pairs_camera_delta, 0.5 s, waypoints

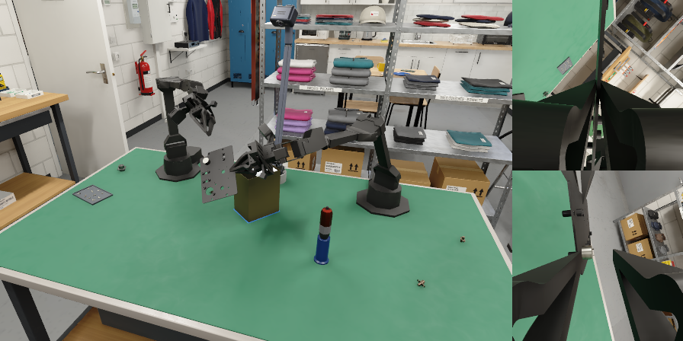R -159 -124 1066, 27 82 -51, -36 -40 -84, 24. L -67 -5 999, -93 28 24, -35 -43 -83, 2. Camera 1507, 0 -89 -45

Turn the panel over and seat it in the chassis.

R: position x=+1 y=+0 z=+1 rotation rx=+0.1 ry=+0.1 rz=+0.0 grip=+1 | L: position x=+0 y=+3 z=-1 rotation rx=+1.0 ry=-0.5 rz=+0.1 grip=-2
